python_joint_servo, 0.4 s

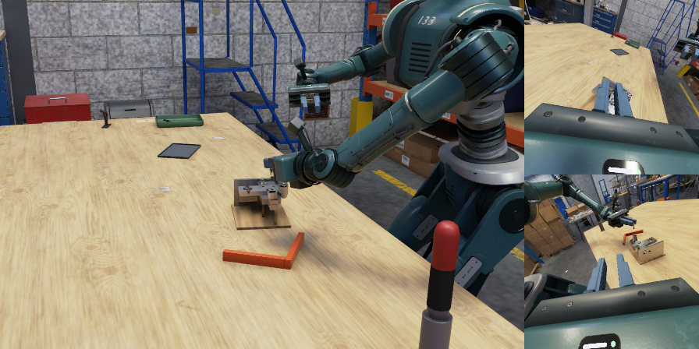R joints 16 69 -37 123 142 -41 100, 342 -112 958, 9 98 -16, 99 -10 -10, 20. L joints 99 65 -140 105 -136 -35 30, 469 190 906, 45 -87 -20, -88 -47 5, 11. Torso joints 366. Base. Camera 585 1378 1267, -7 -95 -31, -100 7 1
right.servo_j([0.274, 1.197, -0.651, 2.155, 2.482, -0.707, 1.744])
right.gripper.move(0.020)
left.servo_j([1.726, 1.130, -2.443, 1.832, -2.365, -0.608, 0.526])
left.gripper.move(0.011)
torso.move(0.366)
base.move(0.000, 0.000, 0.000)

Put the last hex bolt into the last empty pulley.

right.servo_j([0.286, 1.200, -0.672, 2.153, 2.495, -0.701, 1.729])
left.servo_j([1.531, 1.100, -2.336, 1.718, -2.425, -0.734, 0.467])
left.gripper.move(0.006)
torso.move(0.367)
